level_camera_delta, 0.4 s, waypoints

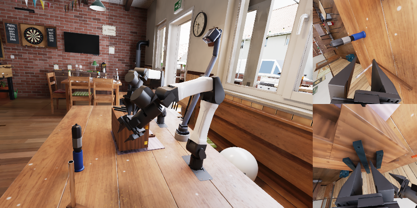R -116 294 872, -19 87 -45, 92 -1 -40, 27. L -114 298 616, -72 69 -2, 65 67 -35, 44. Camera 483, 2 24 97, 100 -7 0

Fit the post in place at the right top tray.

R500500500500500500499 L468499442451506497499
